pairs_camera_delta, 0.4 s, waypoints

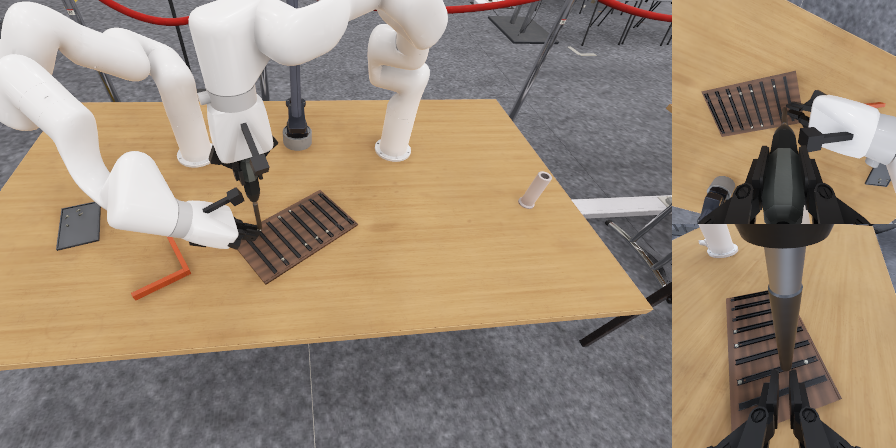R -210 18 817, 69 17 71, 40 72 -56, 10. L -172 -108 679, -4 63 77, -88 35 -33, 30. Camera 1514, 6 -64 -77

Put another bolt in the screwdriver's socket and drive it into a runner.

R: position x=-5 y=+1 z=+3 rotation rx=+0.0 ry=-0.1 rz=+0.7 grip=+6 | L: position x=+6 y=-8 z=+3 rotation rx=+0.1 ry=-0.2 rz=+0.3 grip=-30
